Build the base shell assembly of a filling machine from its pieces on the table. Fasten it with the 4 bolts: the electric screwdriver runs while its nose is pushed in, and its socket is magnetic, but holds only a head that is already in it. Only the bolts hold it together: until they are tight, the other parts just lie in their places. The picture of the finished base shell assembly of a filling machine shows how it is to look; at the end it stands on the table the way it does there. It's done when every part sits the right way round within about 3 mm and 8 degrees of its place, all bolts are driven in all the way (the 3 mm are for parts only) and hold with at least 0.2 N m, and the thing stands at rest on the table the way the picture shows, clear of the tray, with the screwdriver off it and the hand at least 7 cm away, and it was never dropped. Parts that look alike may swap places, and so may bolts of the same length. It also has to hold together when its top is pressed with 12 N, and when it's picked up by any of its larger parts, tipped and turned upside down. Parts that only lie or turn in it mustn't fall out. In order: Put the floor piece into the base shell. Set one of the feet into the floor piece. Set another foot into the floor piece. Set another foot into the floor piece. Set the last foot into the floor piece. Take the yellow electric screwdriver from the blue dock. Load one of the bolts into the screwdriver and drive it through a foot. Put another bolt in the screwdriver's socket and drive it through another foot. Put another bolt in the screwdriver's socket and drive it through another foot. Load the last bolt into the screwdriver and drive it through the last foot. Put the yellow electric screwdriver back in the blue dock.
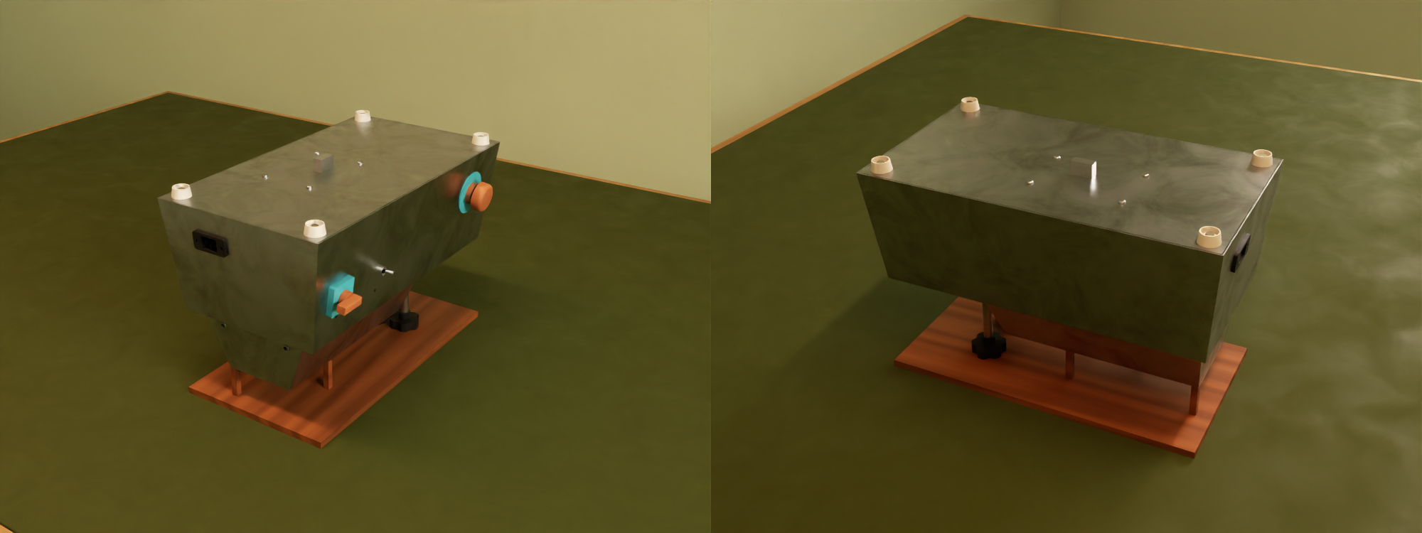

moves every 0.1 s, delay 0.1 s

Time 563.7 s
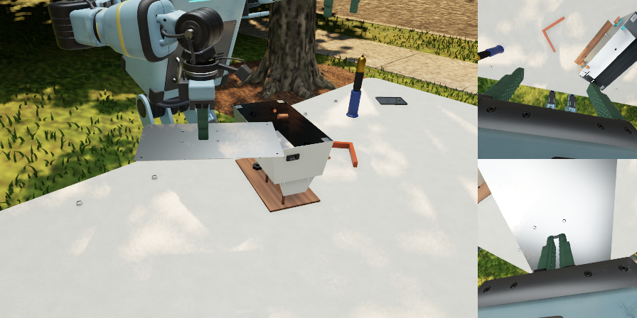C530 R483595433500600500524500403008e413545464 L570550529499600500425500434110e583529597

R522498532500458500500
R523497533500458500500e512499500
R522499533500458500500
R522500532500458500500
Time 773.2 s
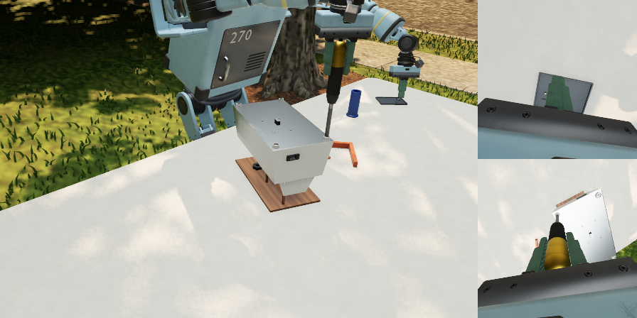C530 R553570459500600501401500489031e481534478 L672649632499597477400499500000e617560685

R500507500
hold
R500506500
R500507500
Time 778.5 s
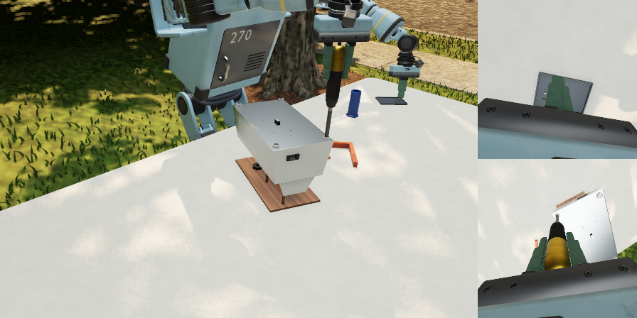C530 R553572459500600500401500489031e480535478 L672649632499597477400499500000e617560685

R501508500
hold
Re519559502
hold
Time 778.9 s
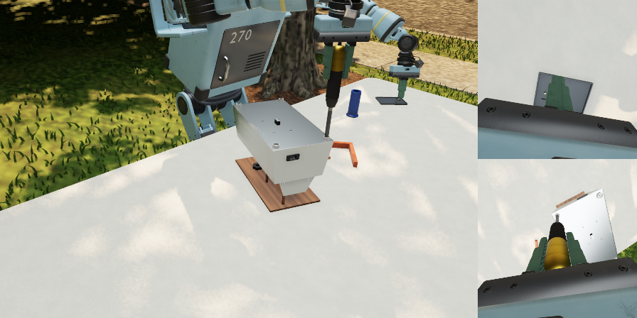C530 R553572459500600500401500489031e483539478 L672649632499597477400499500000e617560685

hold
hold
hold
R500508499
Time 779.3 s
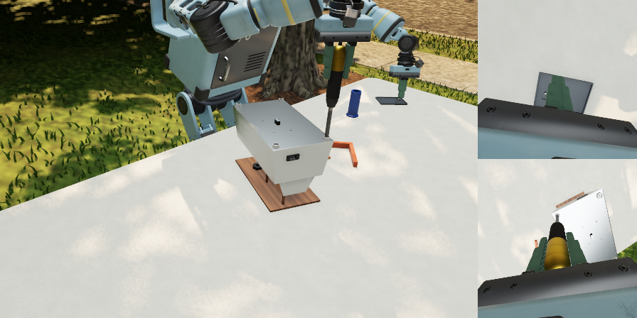C530 R553572459500600500401500489031e486549478 L672649632499597477400499500000e617560685

hold
hold
hold
hold
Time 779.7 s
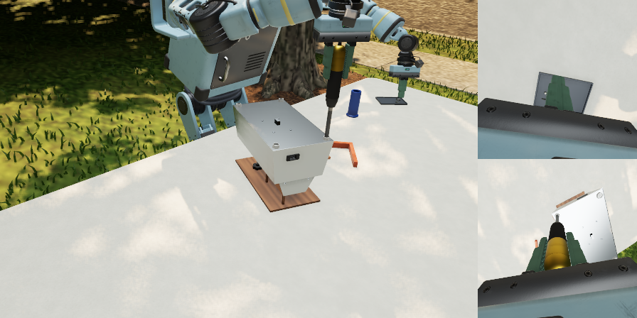C530 R553572459500600500401500489031e486549478 L672649632499597477400499500000e617560685

hold
hold
hold
hold
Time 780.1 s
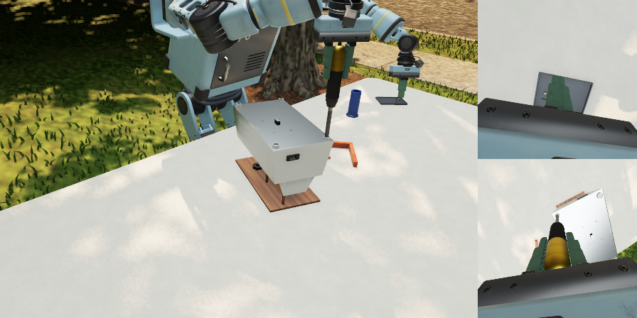C530 R553572459500600500401500489031e486549478 L672649632499597477400499500000e617560685

hold
hold
hold
hold
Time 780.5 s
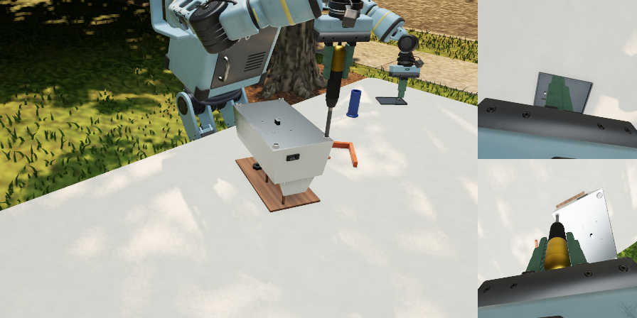C530 R553572459500600500401500489031e486549478 L672649632499597477400499500000e617560685

hold
hold
hold
hold
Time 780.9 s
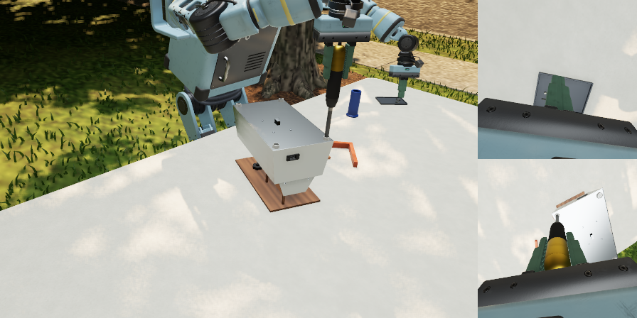C530 R553572459500600500401500489031e486549478 L672649632499597477400499500000e617560685

hold
hold
hold
hold
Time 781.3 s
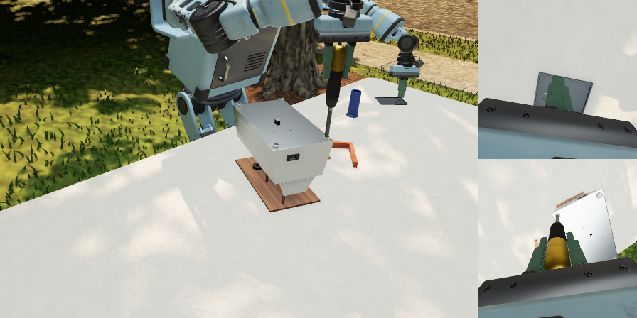C530 R553572459500600500401500489031e486549478 L672649632499597477400499500000e617560685

hold
hold
hold
hold
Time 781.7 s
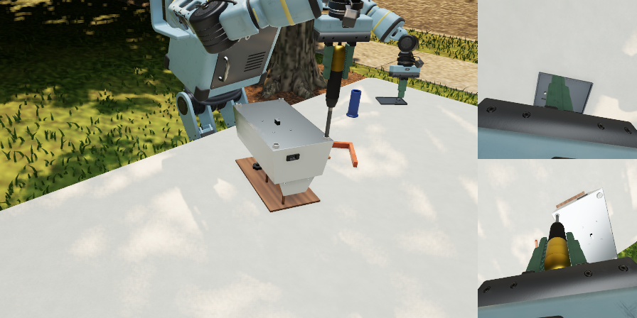C530 R553572459500600500401500489031e486549478 L672649632499597477400499500000e617560685

hold
hold
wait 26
R500505500 L499503501
R500502500 L498506503
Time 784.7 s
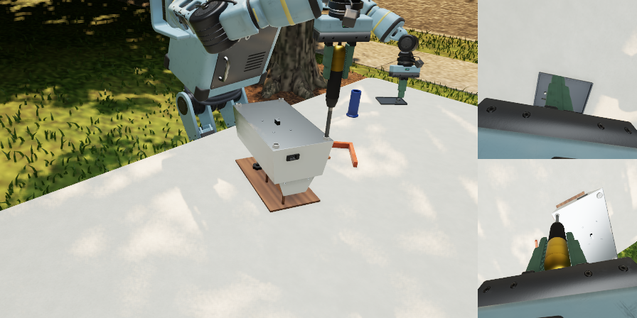C530 R553572459500600500401500489031e486549478 L672650632499597477400499500000e617560685

R500498500e498494500 L498508504
R500495500 L499508504
R500489500e500488500
R500480501e501481501 L499502501
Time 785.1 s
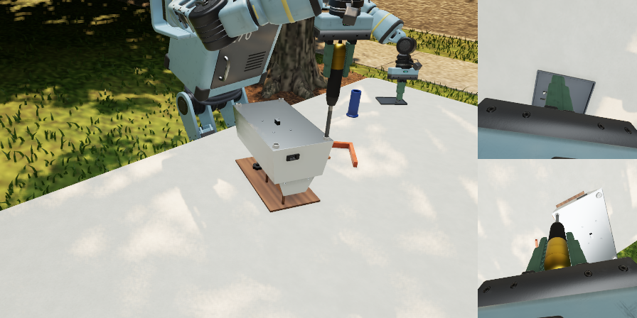C530 R553569459500600501401500489031e485546478 L671653634499597477400499500000e617561685

R501479510502502500500e501481502
R504484522506505499500e501486502
R508492535510508499500e500491501
R511495546513510499500e498490501
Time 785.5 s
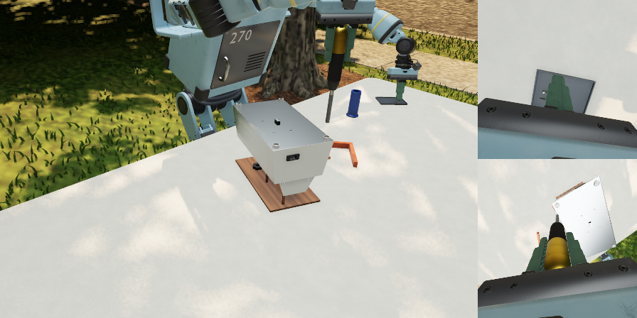C530 R555562468502600509400502497031e485539479 L671653634499597477400499500000e617561685

R511498552515512499500e495490500
R510497554516513498500e492490499
R509499553516512498500e493497498
R510498551515512498500
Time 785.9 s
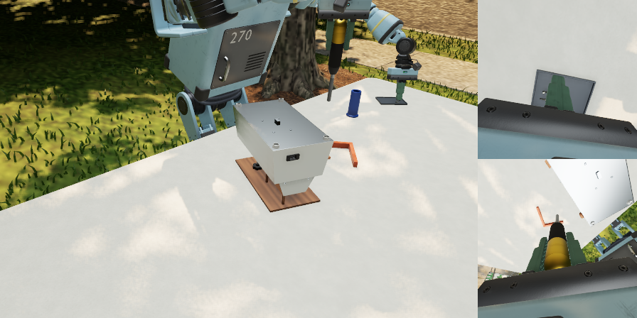C530 R560562491508595530401503515031e483536478 L671653634499597477400499500000e617561685

R509498547514511499500 L500501500
R508498541513509499500
R506498531510507499500
R505499520507505499500
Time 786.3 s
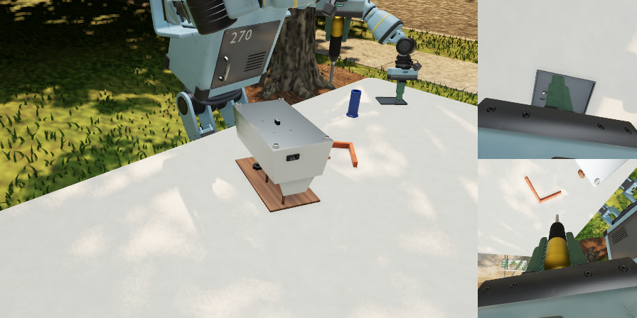C530 R563561509514588545404500530031e483540478 L671653634499597477400499500000e617561685

R503499511504503499500
hold
hold
R500499500
hold
